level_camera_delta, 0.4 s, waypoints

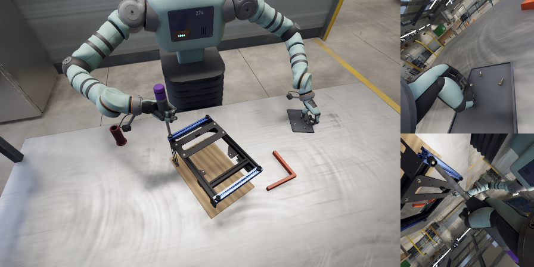R -92 474 456, 82 16 -54, 51 19 84, 0, tips 31 55 85, 16 28 61, 4 27 61. L 488 742 661, -4 98 -18, -63 12 77, 5, tips 14 -27 90, 15 -53 92, 6 -37 63. Base. Camera 744, -3 77 64, 100 4 0

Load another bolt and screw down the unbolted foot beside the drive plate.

R500499500500500500500t498503498i502509483m500512485 L498504498500501500495t501494498i501506498m500500496 B500500500
